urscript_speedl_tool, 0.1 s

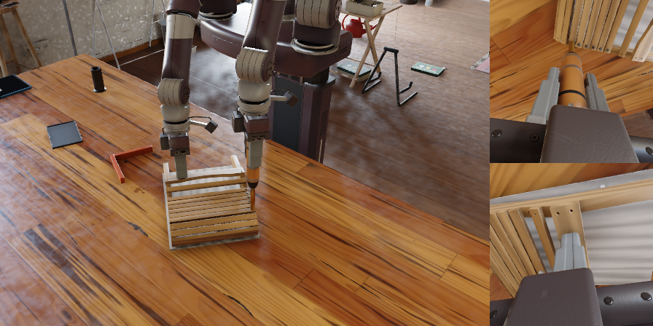R -164 732 982, 3 99 -15, -19 15 97, 0. L 21 599 867, 0 100 0, -21 0 98, 30. Base. Camera 825, 0 58 81, 100 0 0

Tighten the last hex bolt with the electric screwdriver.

speedl(in_tool([0.000, 0.000, 0.000, 0.00, 0.00, 0.00]), a=5) # right
rq_move(254) # right
speedl(in_tool([0.000, 0.000, 0.000, 0.00, 0.00, 0.00]), a=5) # left
rq_move(202) # left
set_base([0.000, 0.000, 0.00])
